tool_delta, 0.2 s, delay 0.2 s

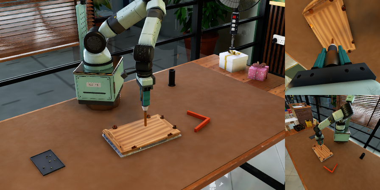R -4 683 1308, 0 100 0, -28 0 96, 37. Camera 875, -1 45 89, 100 2 0

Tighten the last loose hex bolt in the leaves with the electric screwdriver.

R477494499500500535463
